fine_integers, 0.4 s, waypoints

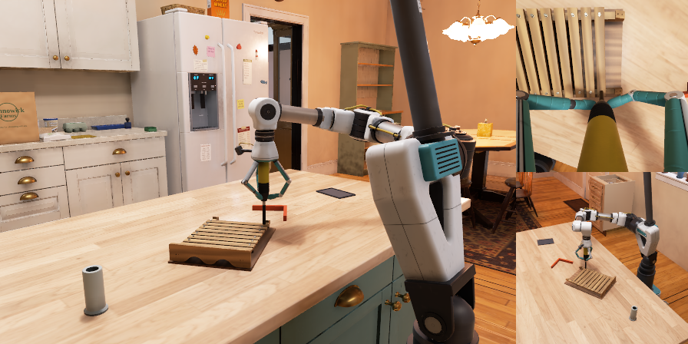R 584 -74 97, 2 0 -100, 0 -100 0, 19, tips 0 -17 166, 16 7 166, -12 7 165. Base. Camera -248 780 446, 70 -69 -20, -71 -71 -1
58367,-7389,9727,31380,-71,275,1901,0,-1660,16570,1551,710,16587,-1204,728,16546,0,0,0

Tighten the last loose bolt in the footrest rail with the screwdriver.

58334,-7389,9291,31391,-206,270,417,0,500,15061,-1120,-530,14588,697,-1173,14747,-5,-6,0
